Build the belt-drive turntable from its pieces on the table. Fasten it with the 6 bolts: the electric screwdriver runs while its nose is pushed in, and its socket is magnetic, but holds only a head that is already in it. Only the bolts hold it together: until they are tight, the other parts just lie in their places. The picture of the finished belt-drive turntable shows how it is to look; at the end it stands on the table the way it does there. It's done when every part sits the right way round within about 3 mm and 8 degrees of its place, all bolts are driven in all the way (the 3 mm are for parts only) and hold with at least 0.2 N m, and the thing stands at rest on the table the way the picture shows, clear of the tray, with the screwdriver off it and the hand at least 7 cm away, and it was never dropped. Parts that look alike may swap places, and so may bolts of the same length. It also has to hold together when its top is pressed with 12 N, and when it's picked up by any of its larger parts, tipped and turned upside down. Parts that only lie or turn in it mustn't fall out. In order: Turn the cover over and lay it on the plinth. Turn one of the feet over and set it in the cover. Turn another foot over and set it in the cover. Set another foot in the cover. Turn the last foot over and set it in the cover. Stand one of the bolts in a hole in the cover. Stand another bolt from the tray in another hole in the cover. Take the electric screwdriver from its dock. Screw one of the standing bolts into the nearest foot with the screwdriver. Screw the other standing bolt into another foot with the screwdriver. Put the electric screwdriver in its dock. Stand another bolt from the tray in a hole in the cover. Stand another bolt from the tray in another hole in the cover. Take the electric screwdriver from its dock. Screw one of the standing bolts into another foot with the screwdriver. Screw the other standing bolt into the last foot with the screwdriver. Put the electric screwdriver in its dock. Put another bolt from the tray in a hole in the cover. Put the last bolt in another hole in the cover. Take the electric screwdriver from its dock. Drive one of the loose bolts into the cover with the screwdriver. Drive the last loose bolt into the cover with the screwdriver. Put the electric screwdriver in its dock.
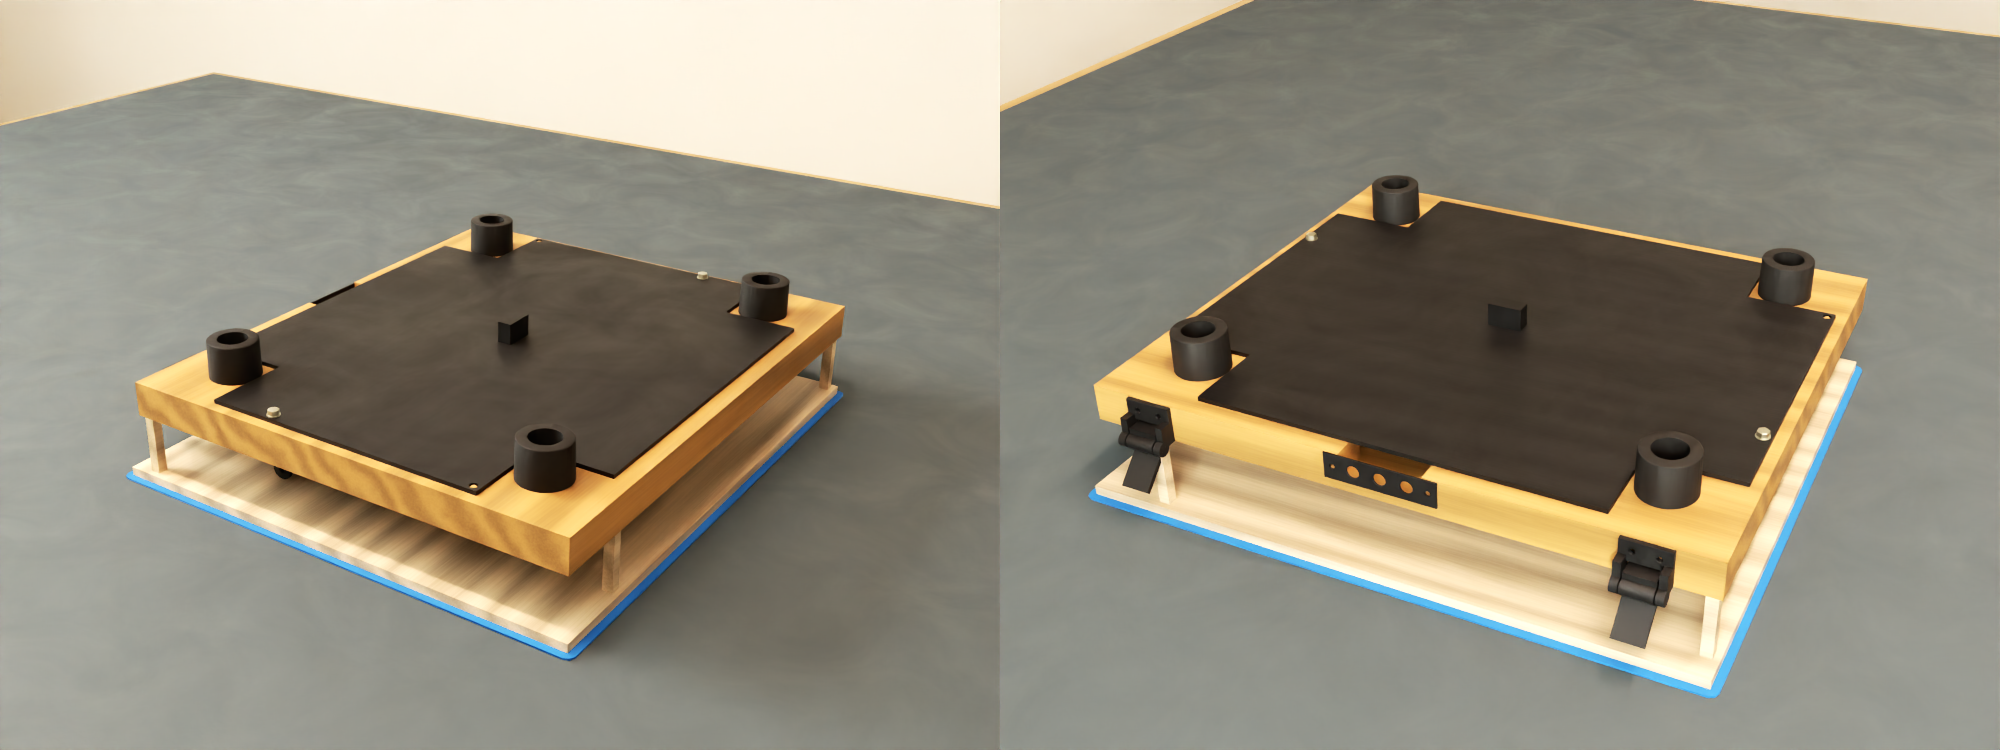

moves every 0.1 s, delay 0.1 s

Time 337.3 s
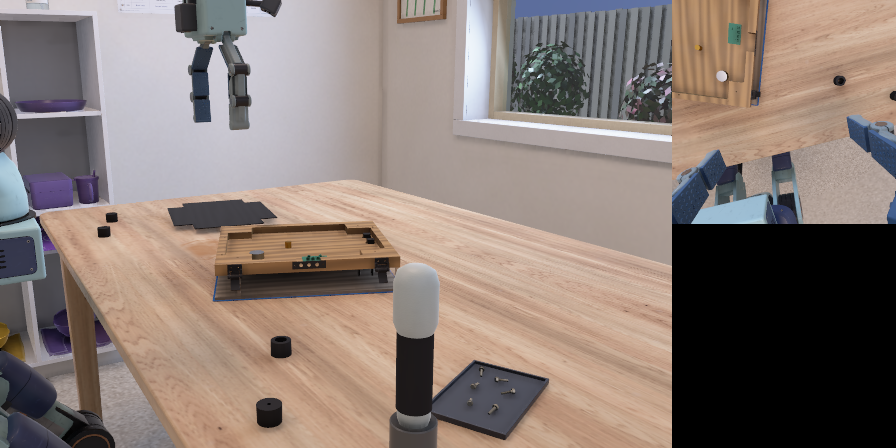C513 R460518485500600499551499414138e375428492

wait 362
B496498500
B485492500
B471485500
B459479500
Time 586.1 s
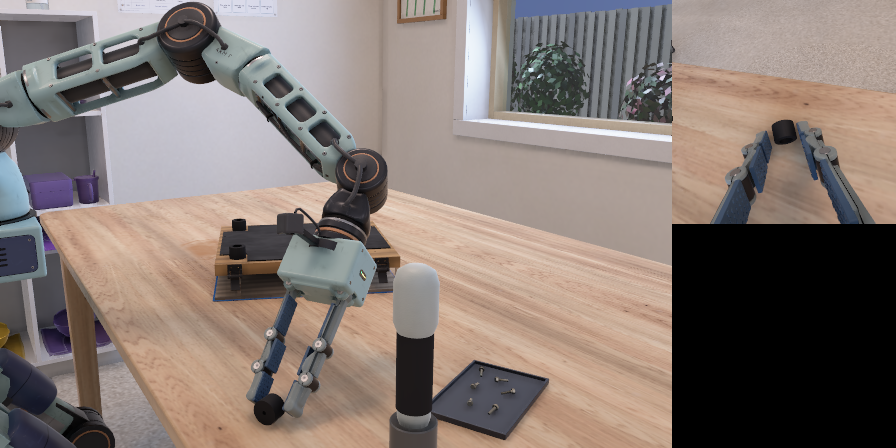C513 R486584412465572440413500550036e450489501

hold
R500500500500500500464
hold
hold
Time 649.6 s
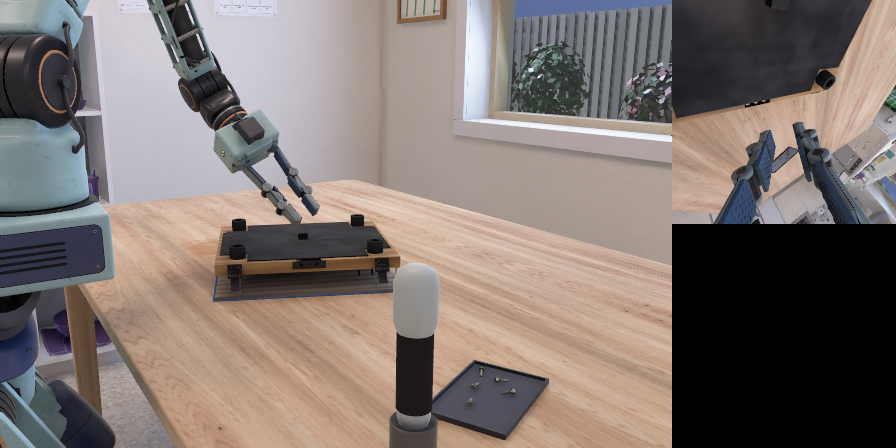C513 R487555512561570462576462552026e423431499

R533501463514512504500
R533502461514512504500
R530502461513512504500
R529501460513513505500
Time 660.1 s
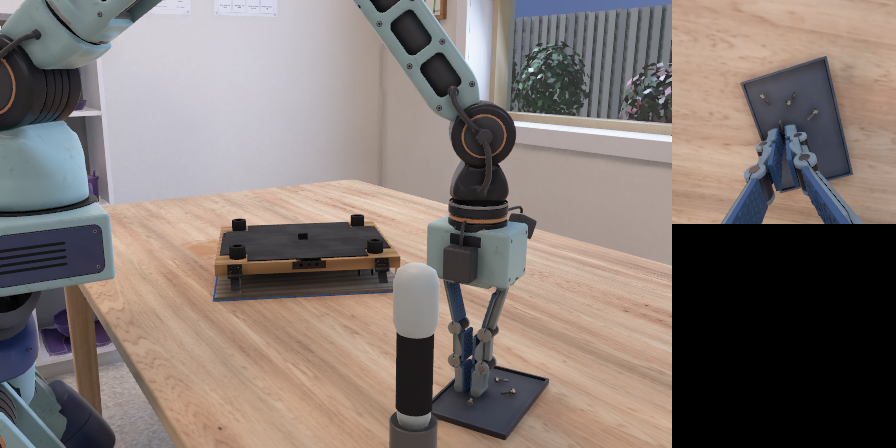C513 R540585423500600499582499442006e482450430

R499485506502503501500
R501485514504507503500
R503487524506510505500
R503489531507513508500
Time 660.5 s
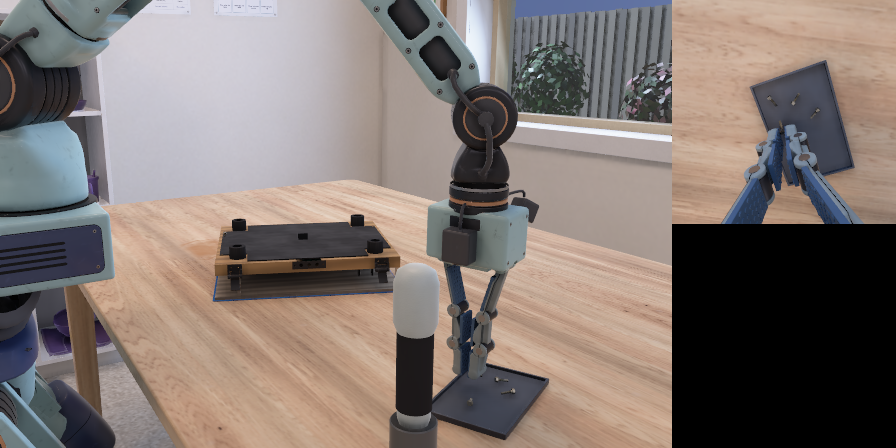C513 R540580426499600502578503438006e480447430

R504491537508516510500
R505493544509519512500
R505494548510520513500
R505493549510521515500
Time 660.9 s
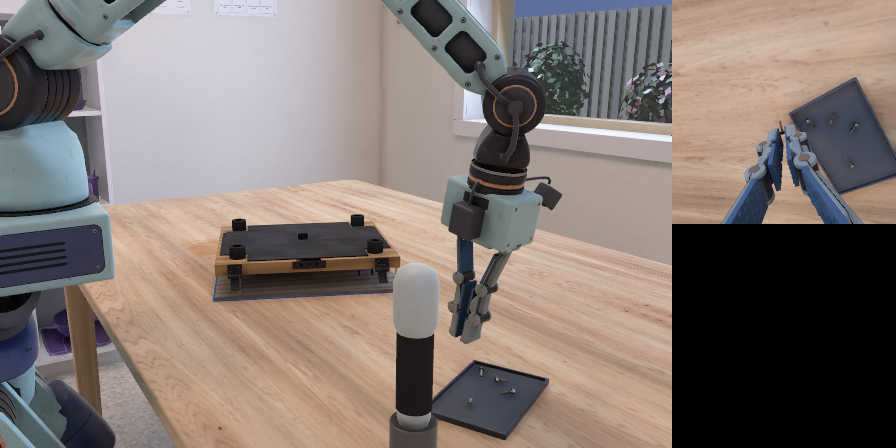C513 R542575442486598516559521422006e483452433

R503493547509521517500
R502494547508521518500
R501494548508520518500
R499493548507520519500
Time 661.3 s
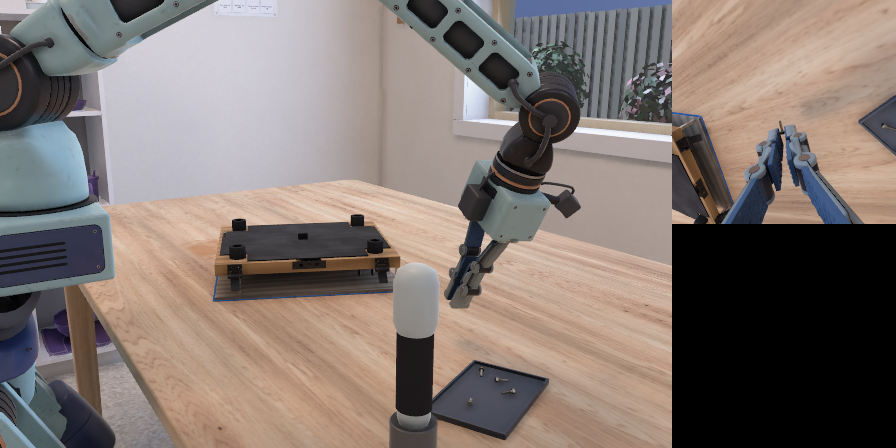C513 R543572464471589535524542413006e490462437

R497492546506519521500
R495491547506518522500
R494491545505516522500
R491492545504515523500
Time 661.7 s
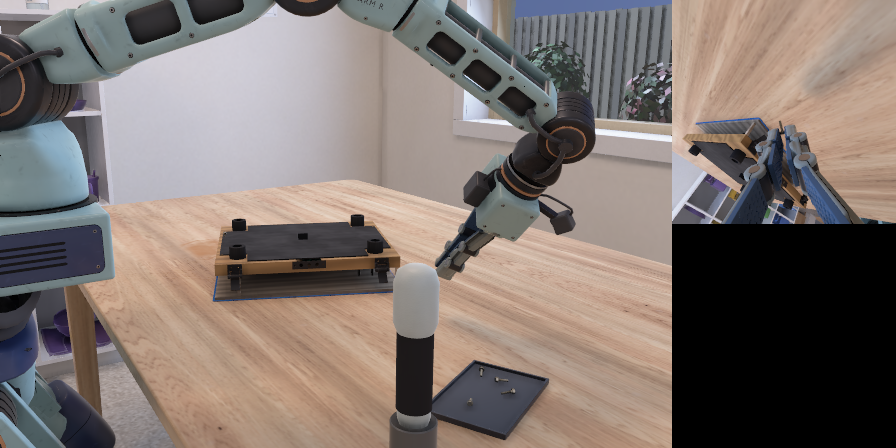C513 R543569485458574553484551416006e495474441

R488493545503515524500
R486494545503514525500
R484494544503512525500
R483495542502510525500
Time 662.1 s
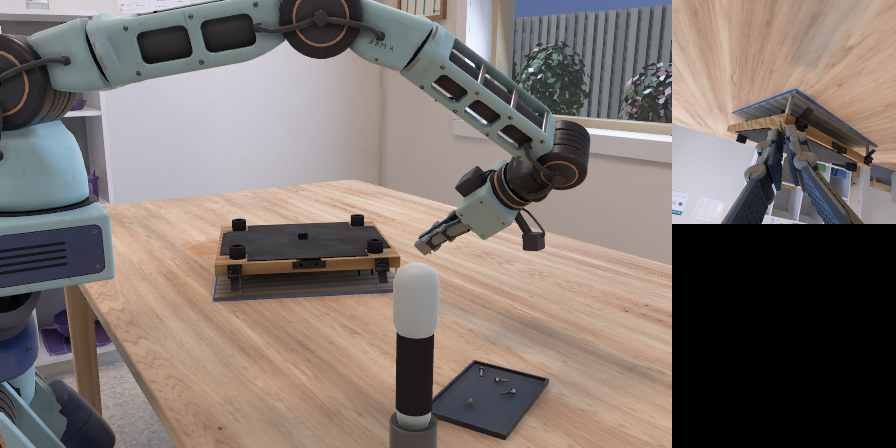C513 R538565504448554566449542425006e498485446

R483495538501509524500
R484497534501507522500
R486498529501506519500
R489501525501505517500
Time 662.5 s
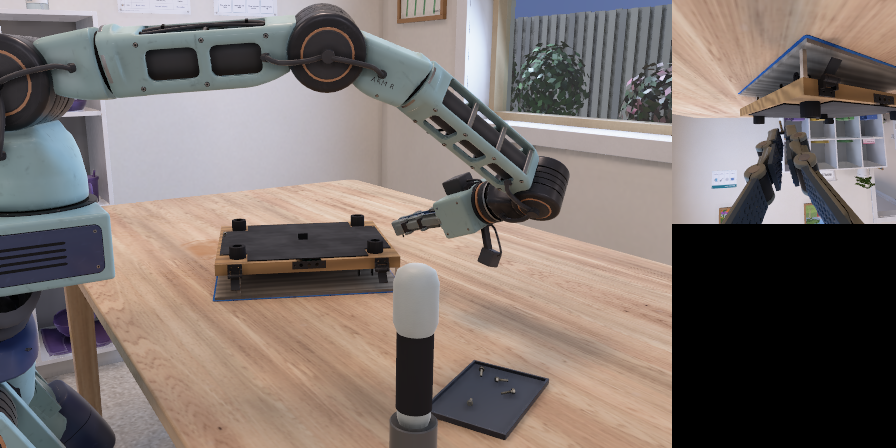C513 R530564522441532574427520434006e499494451

R491504521501503514500
R493507517500502511500
R494509513500502508500
R497510506
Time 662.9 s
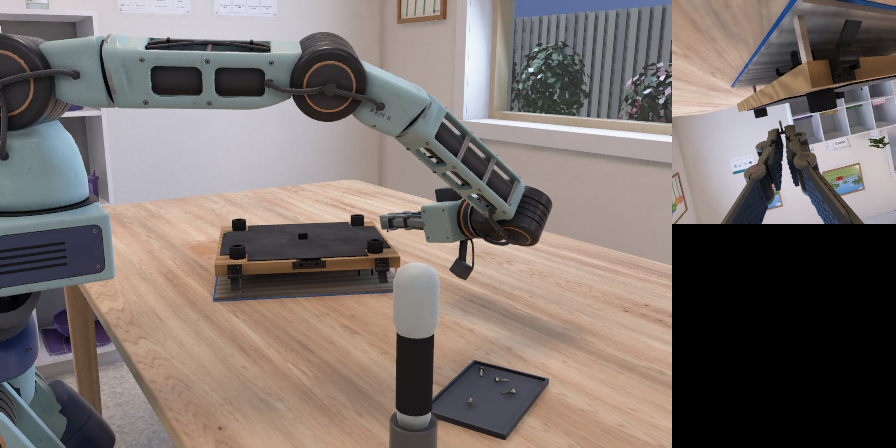C513 R526565531440519578422503438006e499502455

R499508501
R500504500
R500502500500500500500
hold
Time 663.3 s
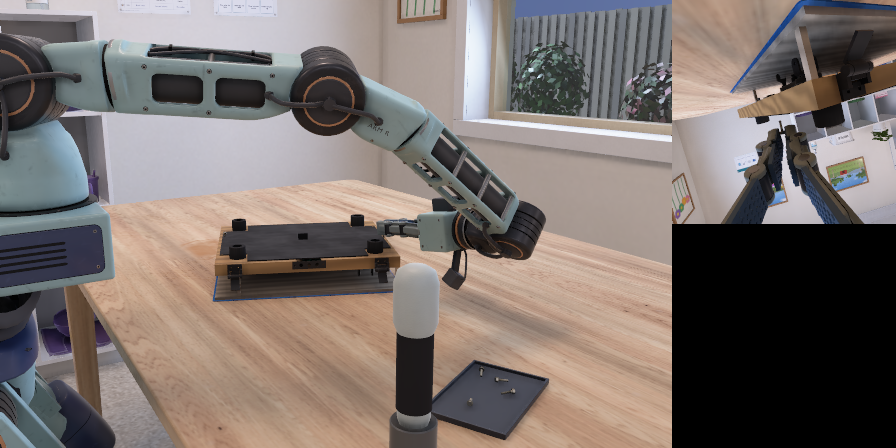C513 R525569533440517578421501439006e498505455

hold
hold
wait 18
R501501501
R501502501
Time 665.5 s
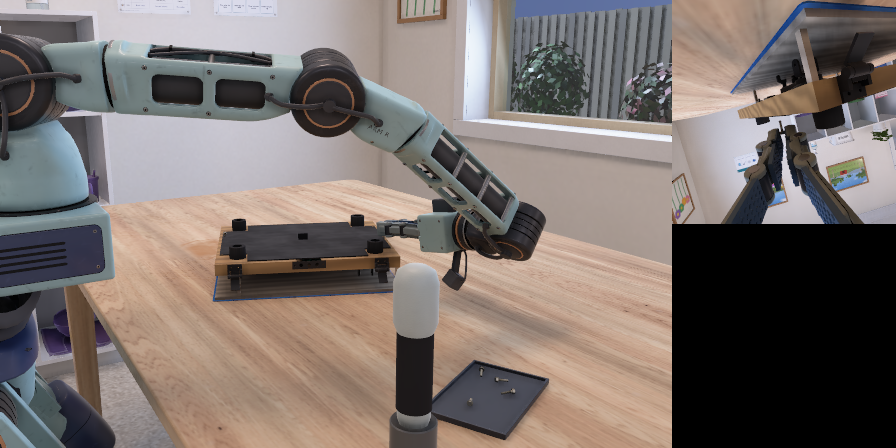C513 R525569533440517578421501439006e498506455

R500503501
R500502500
R500501500
R501501500
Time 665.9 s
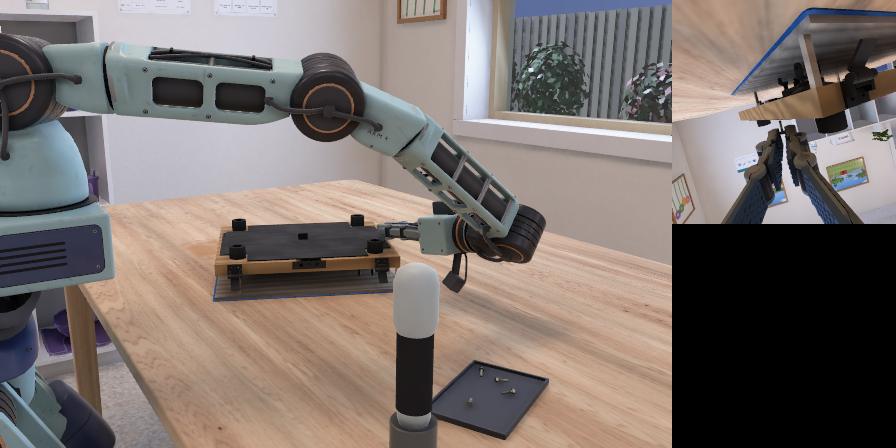C513 R525570533440516578421501439006e498507456

R501502500
hold
hold
R500501500
R500502500
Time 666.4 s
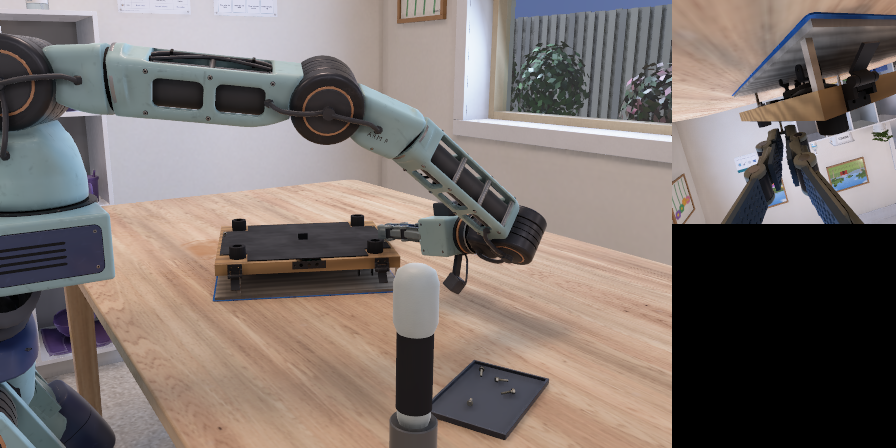C513 R526570533440516578421501439006e498508456

R500503500
R500504500
R500500500
hold
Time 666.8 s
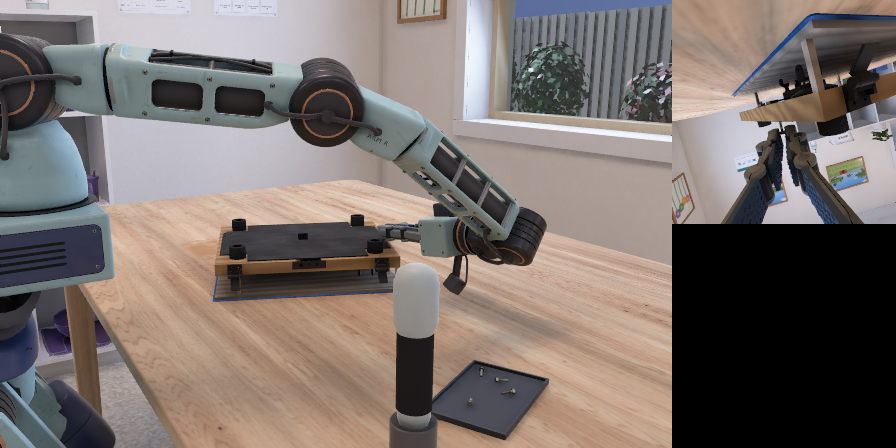C513 R526570533440516578421501439006e498509456

hold
hold
hold
hold
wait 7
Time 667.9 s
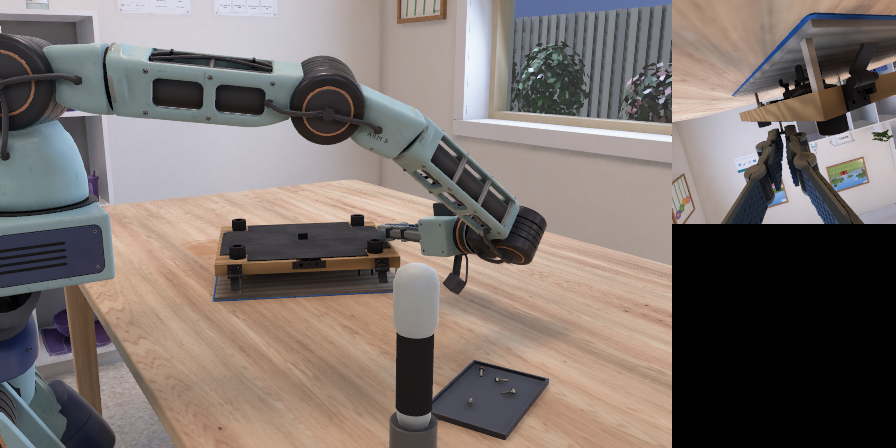C513 R526570533440516578421501439006e498508456

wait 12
R499501500
hold
R499501499
hold
R500501500
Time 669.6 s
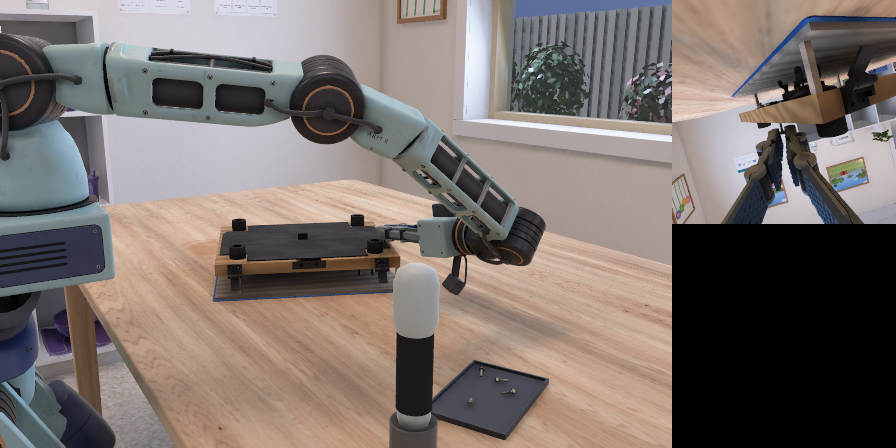C513 R525571533440516578421501439006e498508456

hold
R501501501
R500502501
hold
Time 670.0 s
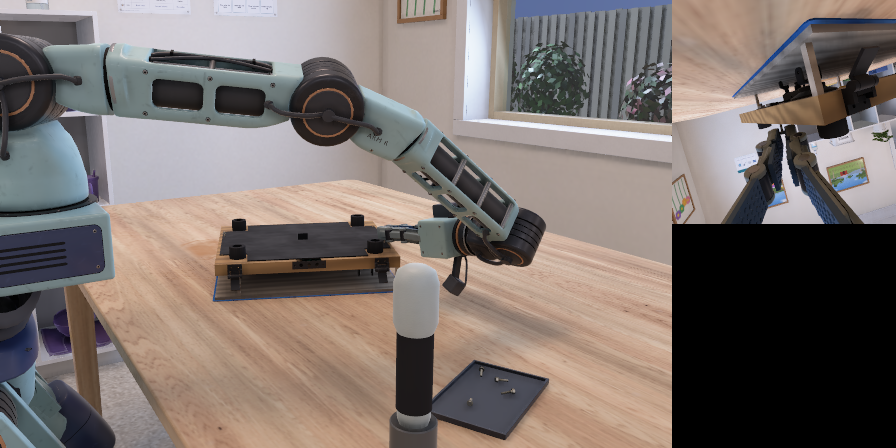C513 R525571533440517578421501439006e498508456

R499501500
hold
R500501499
R500501499
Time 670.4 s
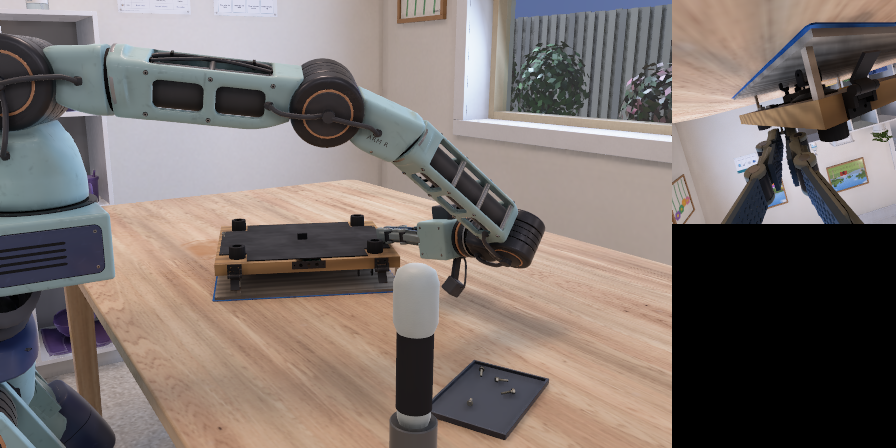C513 R525572533440516578421501439006e498509456

R500501500
R500501500
R500501500
R500501500
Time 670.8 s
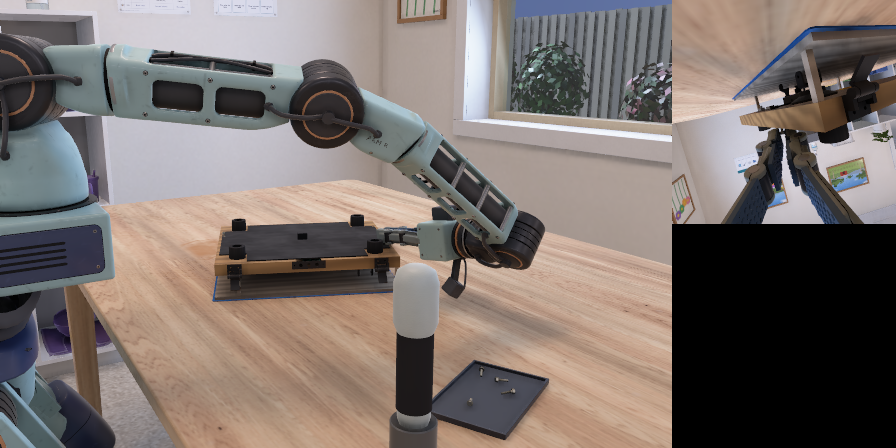C513 R525572533440516578421501439006e498509456

R500501500
hold
hold
hold
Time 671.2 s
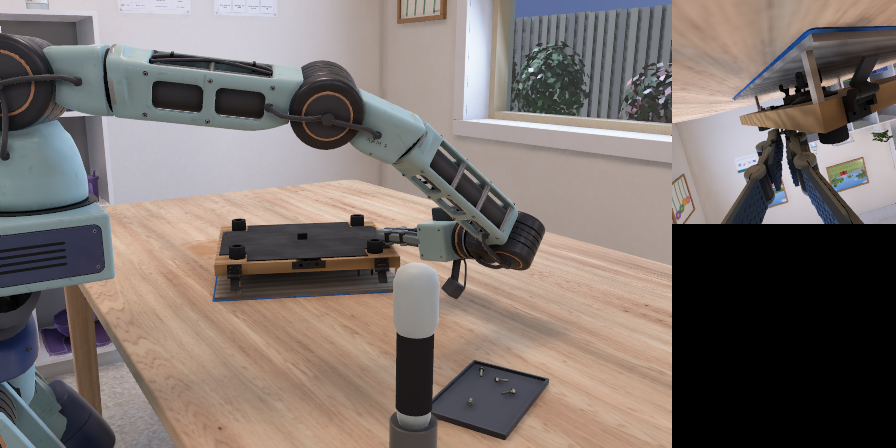C513 R525572533440516578421501439006e498510456

hold
hold
hold
hold
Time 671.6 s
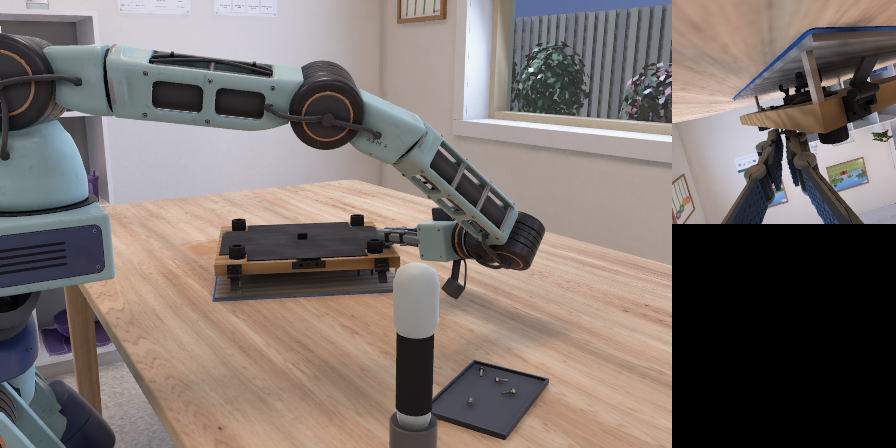C513 R525572533440516578421501439006e498510456

hold
hold
hold
Re500504494
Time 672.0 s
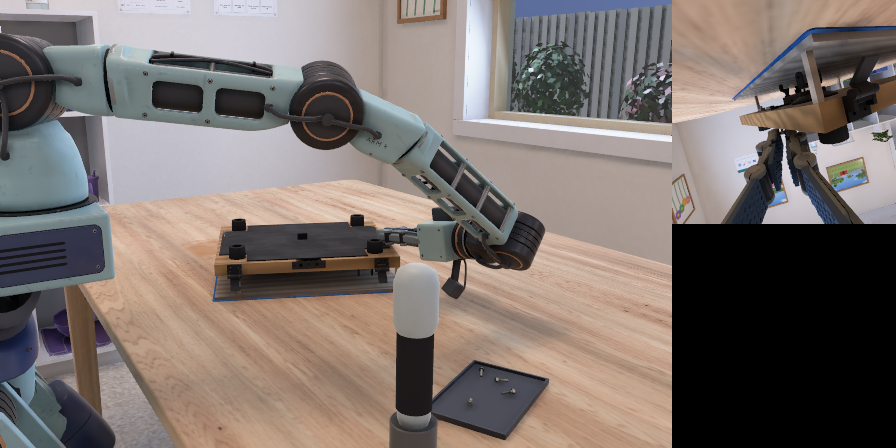C513 R525572533440516578421501439006e498510456

hold
hold
hold
hold
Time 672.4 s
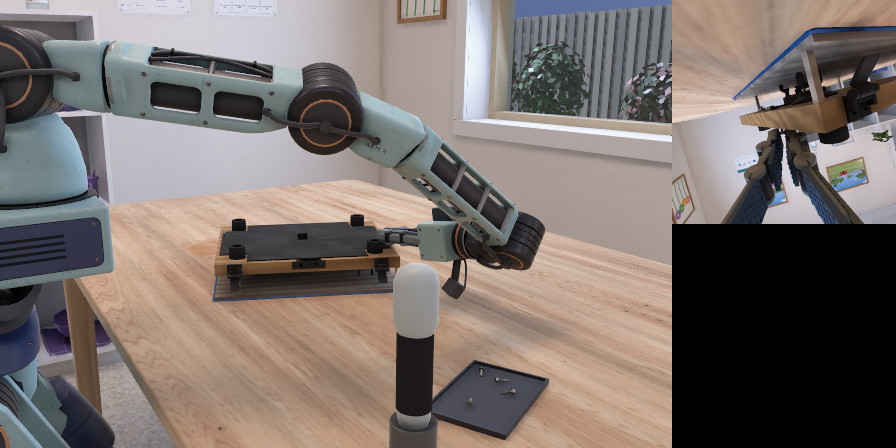C513 R525572533440516578421501439006e498511454

R500501500
hold
hold
hold
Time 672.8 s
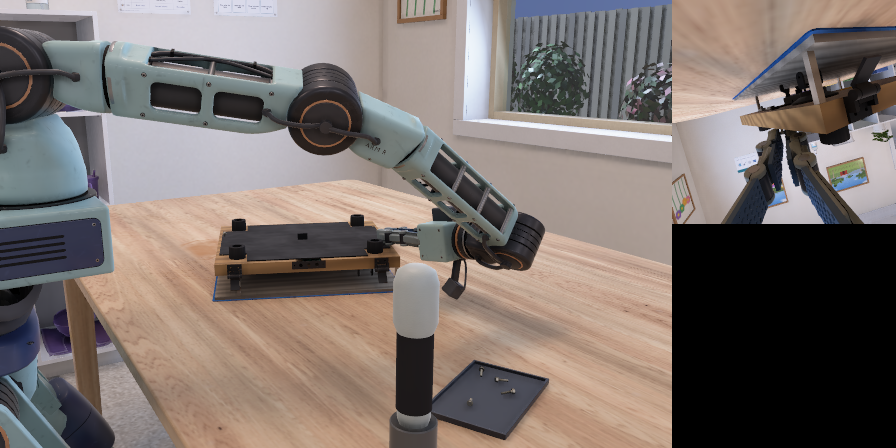C513 R525572533440516578421501439006e498511454

hold
hold
hold
hold
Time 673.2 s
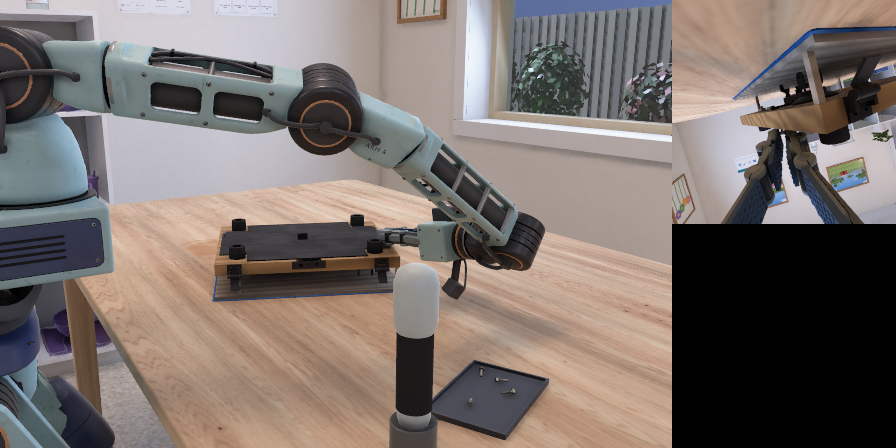C513 R525572533440516578421501439006e498511454

hold
hold
hold
R500501500500500500507
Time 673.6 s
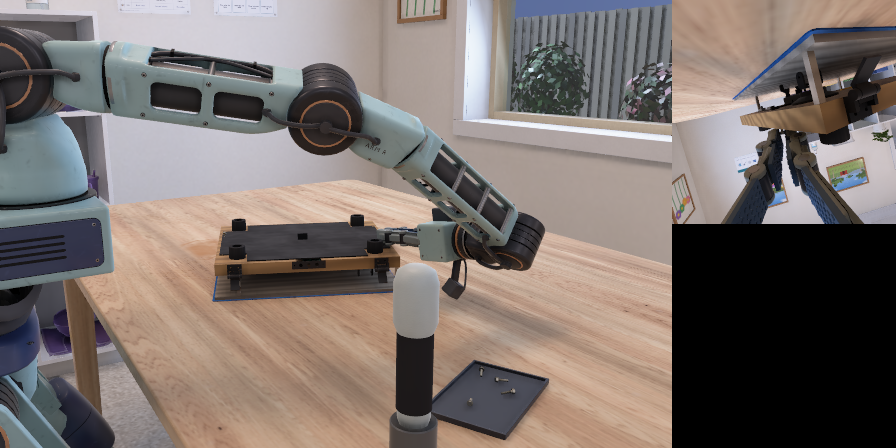C513 R525572533440516578421501439006e498511454

hold
hold
hold
hold
